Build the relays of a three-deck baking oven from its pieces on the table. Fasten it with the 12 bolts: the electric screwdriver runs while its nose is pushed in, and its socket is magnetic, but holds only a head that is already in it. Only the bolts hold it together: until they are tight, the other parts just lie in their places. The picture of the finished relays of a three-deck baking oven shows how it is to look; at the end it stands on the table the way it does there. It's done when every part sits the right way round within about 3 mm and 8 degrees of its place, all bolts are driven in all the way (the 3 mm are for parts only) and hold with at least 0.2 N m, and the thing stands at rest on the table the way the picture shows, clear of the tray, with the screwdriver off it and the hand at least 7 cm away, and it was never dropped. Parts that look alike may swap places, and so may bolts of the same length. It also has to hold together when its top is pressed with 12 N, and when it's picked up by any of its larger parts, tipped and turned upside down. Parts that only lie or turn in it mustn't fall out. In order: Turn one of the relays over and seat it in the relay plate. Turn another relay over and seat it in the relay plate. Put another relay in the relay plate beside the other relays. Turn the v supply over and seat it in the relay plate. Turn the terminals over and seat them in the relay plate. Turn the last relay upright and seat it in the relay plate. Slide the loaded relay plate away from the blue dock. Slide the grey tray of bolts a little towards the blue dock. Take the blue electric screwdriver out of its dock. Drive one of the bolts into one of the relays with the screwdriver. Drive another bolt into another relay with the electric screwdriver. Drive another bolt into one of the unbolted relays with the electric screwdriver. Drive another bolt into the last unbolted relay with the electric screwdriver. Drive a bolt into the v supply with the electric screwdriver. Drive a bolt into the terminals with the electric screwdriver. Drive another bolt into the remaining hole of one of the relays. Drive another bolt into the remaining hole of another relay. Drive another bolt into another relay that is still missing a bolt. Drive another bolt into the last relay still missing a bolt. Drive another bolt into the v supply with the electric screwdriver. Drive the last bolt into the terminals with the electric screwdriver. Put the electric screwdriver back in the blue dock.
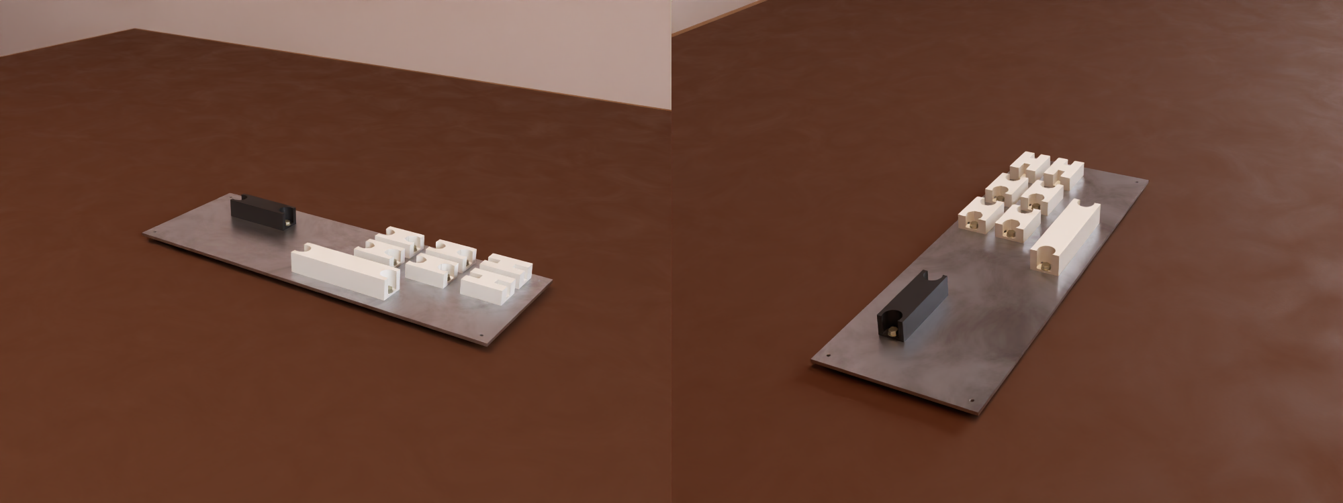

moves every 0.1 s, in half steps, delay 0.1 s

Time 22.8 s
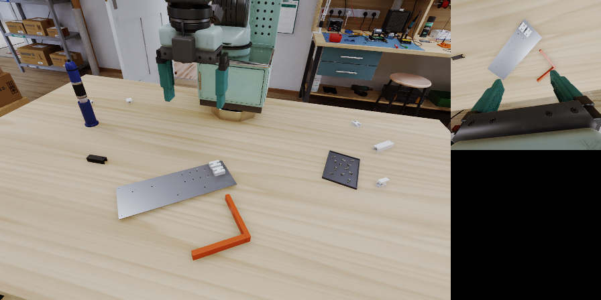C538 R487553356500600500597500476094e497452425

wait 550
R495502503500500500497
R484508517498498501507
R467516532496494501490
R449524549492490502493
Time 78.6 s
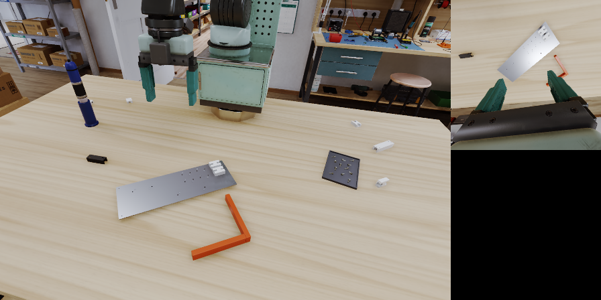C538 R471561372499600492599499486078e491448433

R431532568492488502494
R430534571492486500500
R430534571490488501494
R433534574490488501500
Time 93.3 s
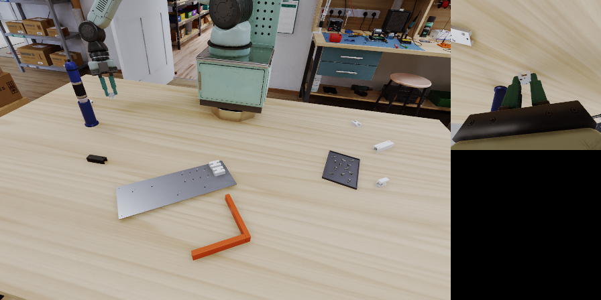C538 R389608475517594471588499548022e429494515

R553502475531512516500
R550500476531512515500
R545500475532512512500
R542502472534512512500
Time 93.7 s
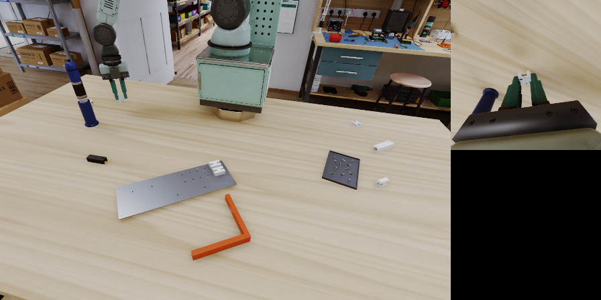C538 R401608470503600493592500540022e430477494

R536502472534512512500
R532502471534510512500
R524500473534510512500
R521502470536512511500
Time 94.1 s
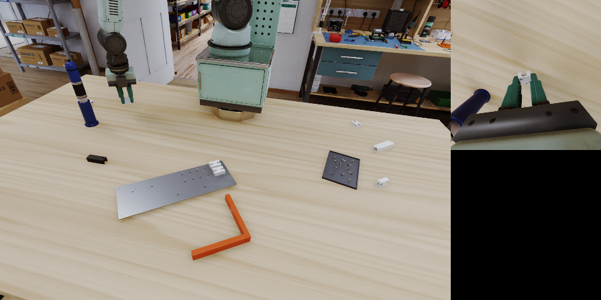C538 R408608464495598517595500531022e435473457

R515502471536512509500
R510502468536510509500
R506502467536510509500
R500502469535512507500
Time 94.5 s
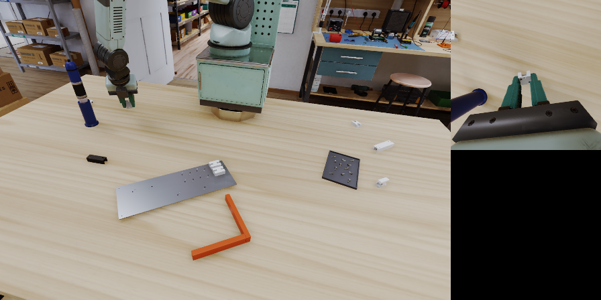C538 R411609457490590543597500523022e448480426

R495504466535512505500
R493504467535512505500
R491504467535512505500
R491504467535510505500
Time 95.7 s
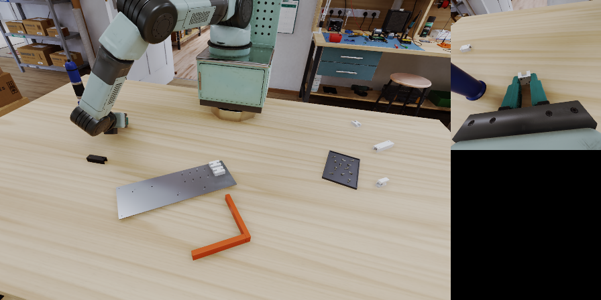C538 R408618442496553585600500504022e458521401

hold
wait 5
R500502500500500500514
R500502500500500500503
hold
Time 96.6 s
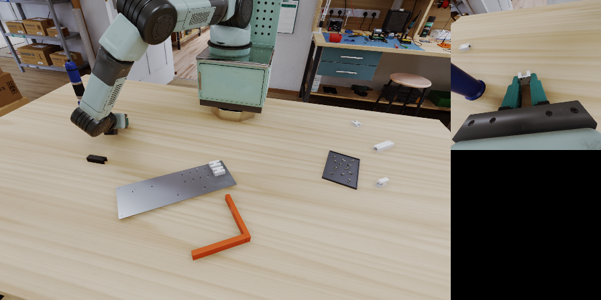C538 R408618442496553585600500504022e458522401

hold
hold
hold
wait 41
R500490500
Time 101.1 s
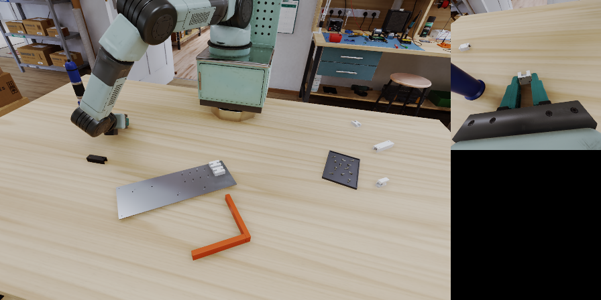C538 R408618442496553585600500504025e458522401

R500466500
R500446500498500501504
R501442502490500501500
R499452502481500499503
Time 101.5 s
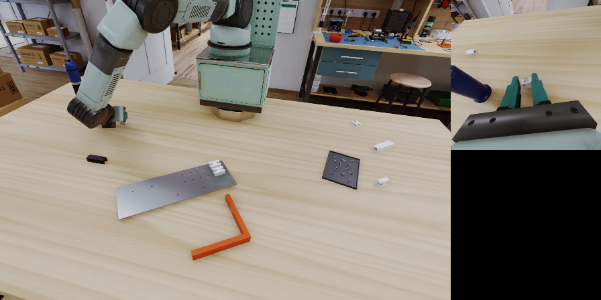C538 R408610442496555584600501504025e459516401

R499470502472500497500
R501488504467500499500
R502496506463500500500
R501498504462500498503
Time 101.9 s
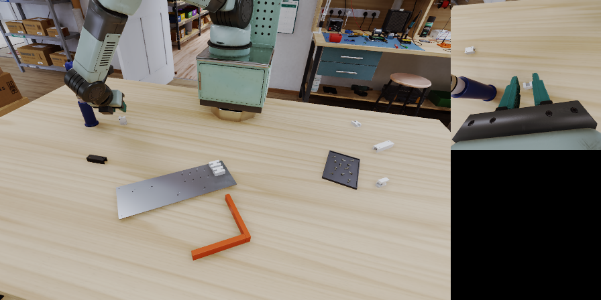C538 R408605443497572570600501504028e458499406

R499500502462500498500
R499502502462500498505
R499502502462500498500
R501502502462500498507
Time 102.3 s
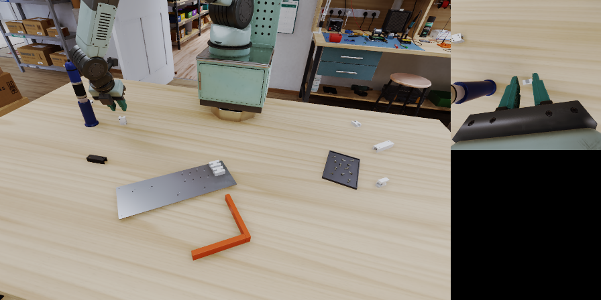C538 R408605444498588547600500504028e452485417

R501504502462502498500
R501502502462500498500
R501502502462500498500
R501502502462500498504
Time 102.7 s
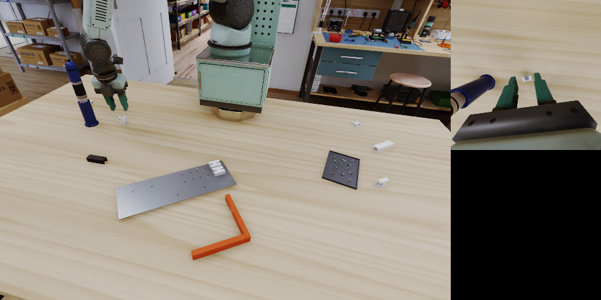C538 R408606445499598520600500504035e444475435

R501500502462500498500
R501498502463500500500
R501500502462502498500
R499500502462502498503
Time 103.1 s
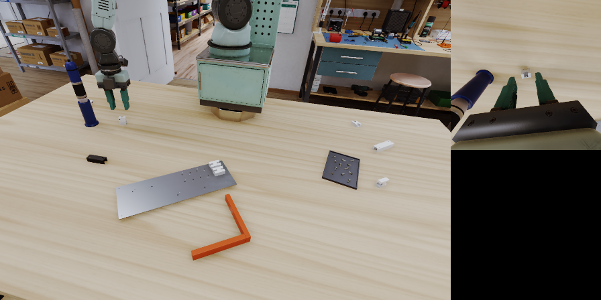C538 R408606445500600493600500504039e435471460

R499498502460500498500
R501498504460500498500
R501500502462500498500
R501502502464500497503
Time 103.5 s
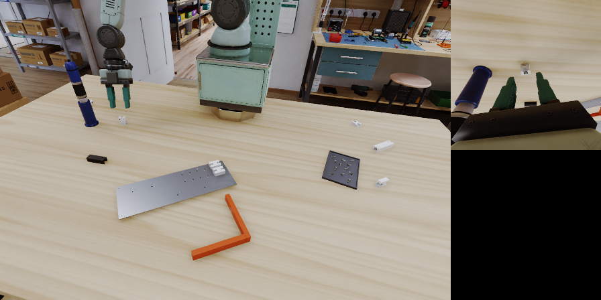C538 R408606446501594465600500504042e431476491

R501510502469500500500
R500514500479500499500
R499510498489500499500
hold
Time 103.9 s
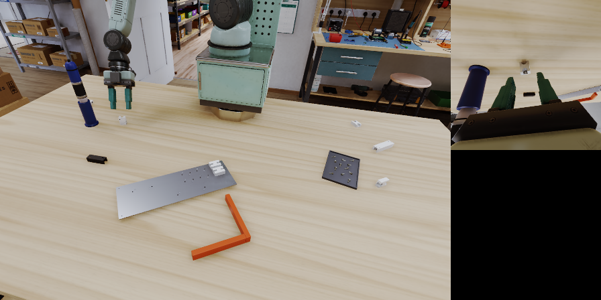C538 R407607446502585448600500504045e431489514

hold
hold
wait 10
R500516500500498500500
R499538498500494500500
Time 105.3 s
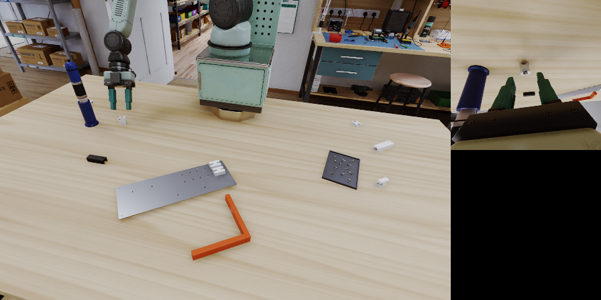C538 R407608446503585447600500504045e431490516

R501546496
R499538498
R500528500
R500520500
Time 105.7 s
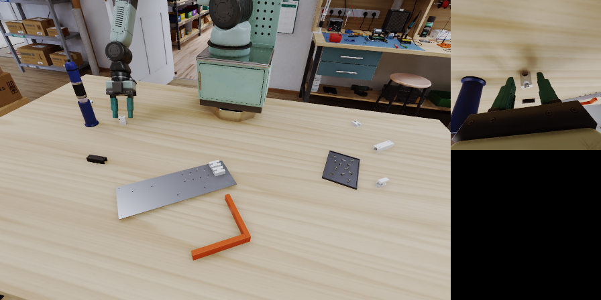C538 R407617445504585447600499507045e427498515

R500512500
hold
hold
R500500500500500500465
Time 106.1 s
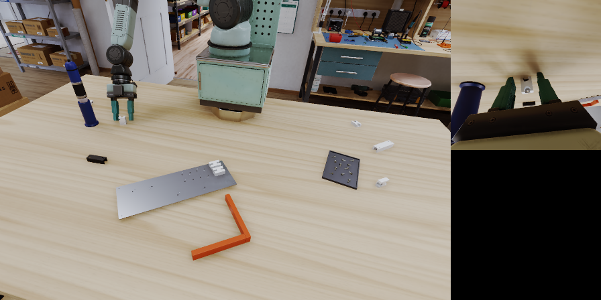C538 R407619445504585447600500507045e426501515

hold
hold
hold
hold
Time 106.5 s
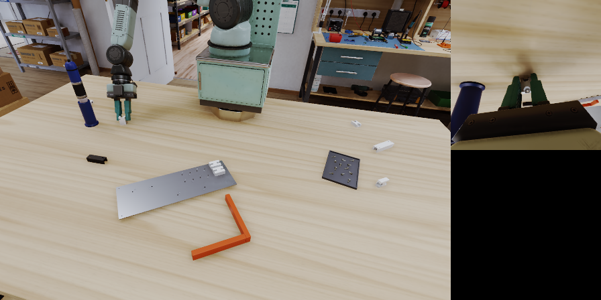C538 R407619445504585447600500507022e426501515

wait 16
R500496500
R500476500
R499452498
R501444479506504500500
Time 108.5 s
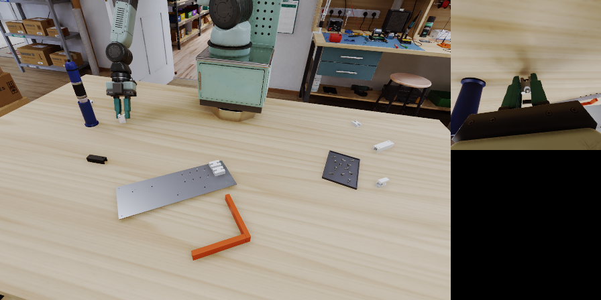C538 R407615445504585447600500507022e427499515

R502448452515510500500
R499468426521516501500
R498492414527520499500
R500500407529522499500
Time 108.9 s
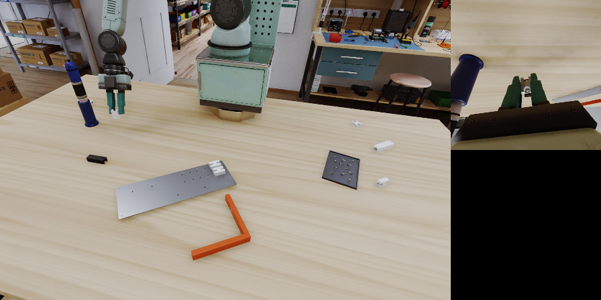C538 R407607433499591458600499497022e428484498

R501500411529520499500
R500498409528520497500
R501496404528522495500
R503496404528522495500
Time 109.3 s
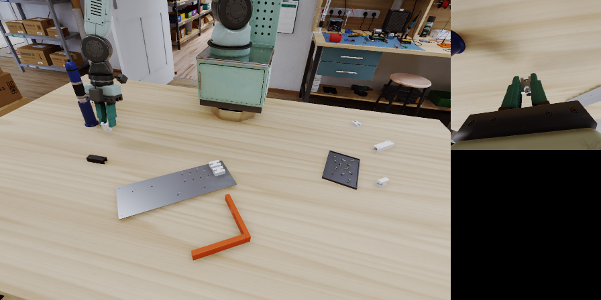C538 R407606413496597478598499481022e433476456

R506498407528520495500
R514500413527520493500
R520500420527522491500
R527500431527522491500
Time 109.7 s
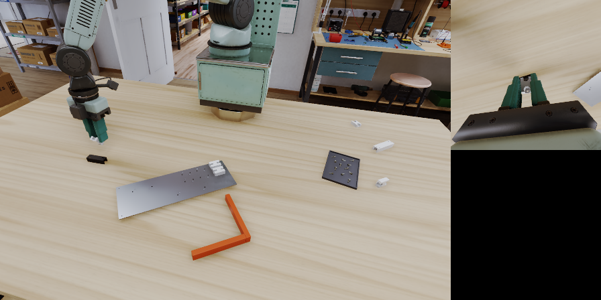C538 R410606394500600498594500465022e449481424

R534500435526522489500
R539500446525522487500
R543502453525522485500
R551502459525522485500
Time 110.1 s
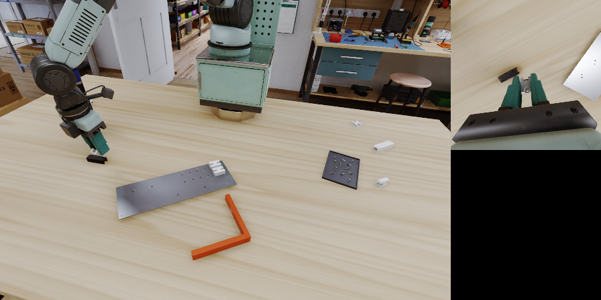C538 R417605381510598517586500450022e458491409

R557500466523522484500
R566500474522522482500
R570500483520522482500
R578500491520522480500
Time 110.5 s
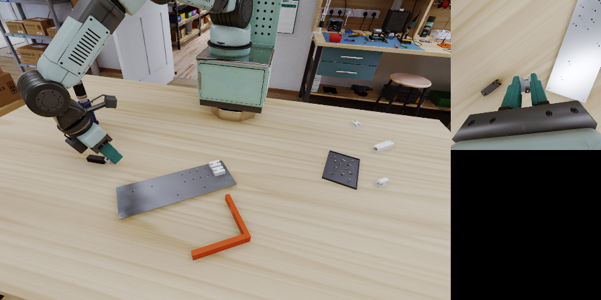C538 R431605374526591531577500436022e462502402

R582500497520522480500
R588500503519522478500
R594500510519522478500
R599500513519522476500
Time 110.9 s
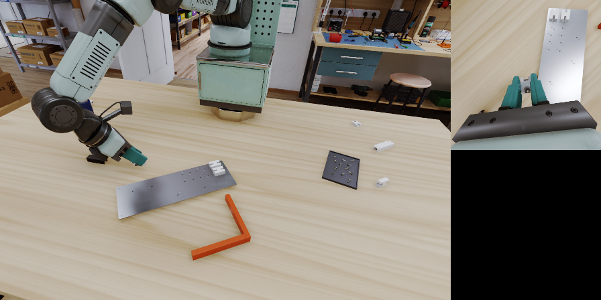C538 R449605374545581538565500424022e464507399

R599500513519522476500
R597500513516522475500
R597500515514522476500
R592502513512522476500
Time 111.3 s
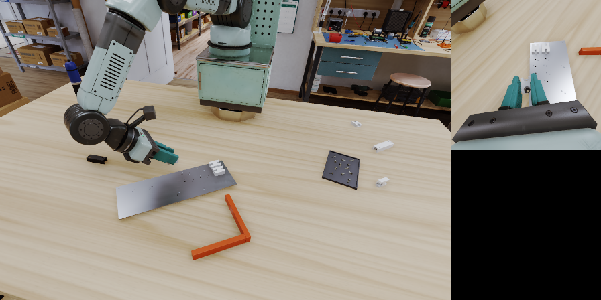C538 R471606377564566539552500414022e467507398

R590508511512522476500
R562522508508514483500
R531536506504508491500
R509530502
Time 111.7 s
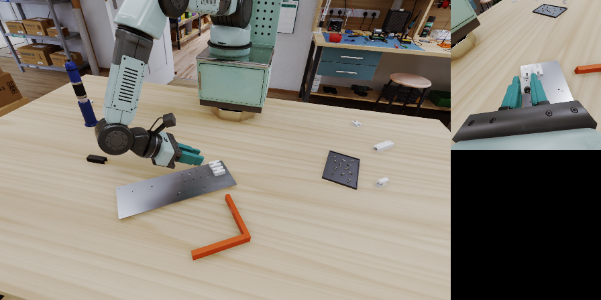C538 R487609379577553534541500409022e467509397

hold
hold
hold
hold
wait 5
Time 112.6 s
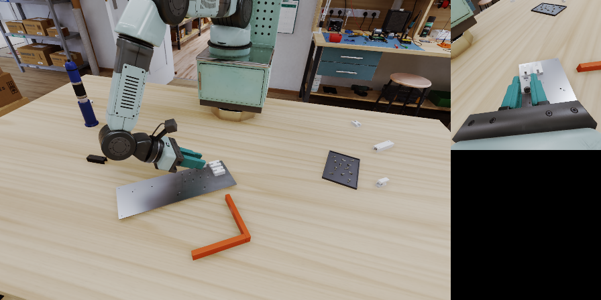C538 R487612379578553534540500408022e466513397

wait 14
R501502502
R502506501
R502508501
R502510501
R501512502
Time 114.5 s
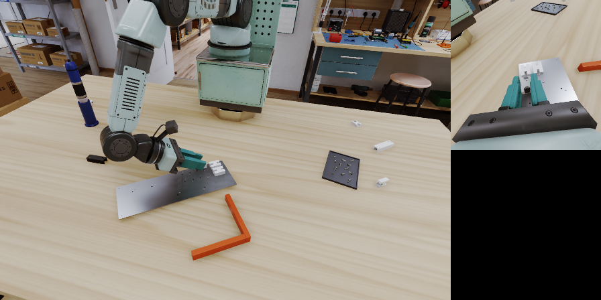C538 R487613380578553534540500408022e466513397

R501512502
R500510500
R500510500
R500510500
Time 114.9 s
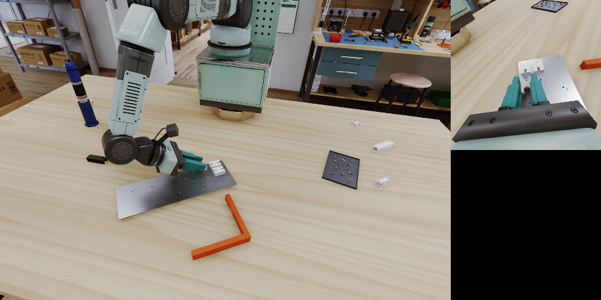C538 R488615380578553534540500408022e466515397

R500510500
R502508499
R500500500
hold
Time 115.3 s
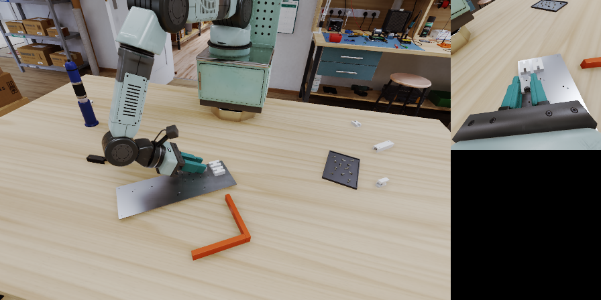C538 R487616380578552534540500408022e466517397

hold
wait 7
R500500500500500500514
R500500500500500500510
hold
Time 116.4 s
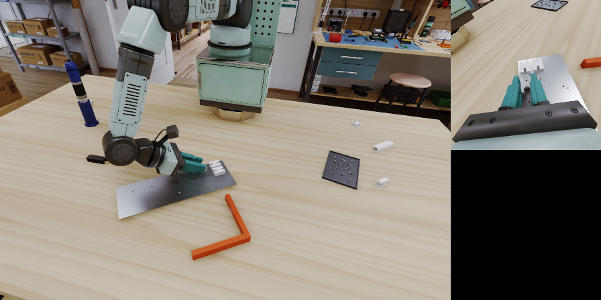C538 R487616380578553534540500408022e466516397

hold
hold
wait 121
R500486500
R500460500
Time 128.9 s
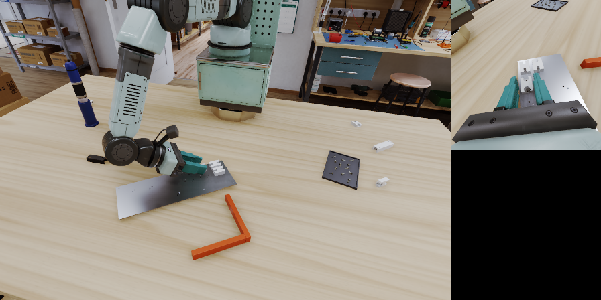C538 R487616380578553534540500408032e466516397

R494444508499498502504
R482442526498494507500
R465458547493488514500
R447482566489482522500
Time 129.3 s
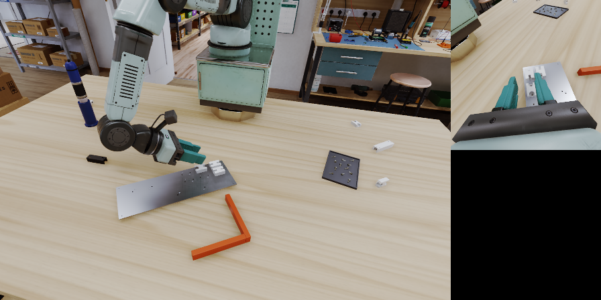C538 R486606382576555534541500409036e467505399

R438502579488478524504
R435506584486478524500
R435506584486476524500
R435506582484476525500
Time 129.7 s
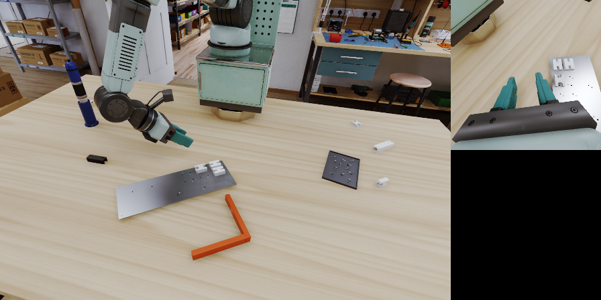C538 R473604398560570538554499416040e467492403

R435508582481476524505
R432506580481478524500
R432504578481478522503
R429504575480478520500
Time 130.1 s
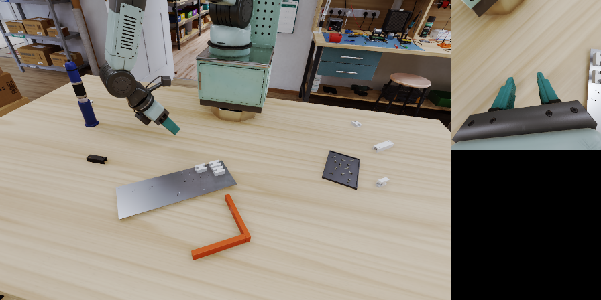C538 R459606416540584536568500426045e465482410

R426506573479478520500
R425504574479476520500
R422504571478476518504
R419504567477478516500
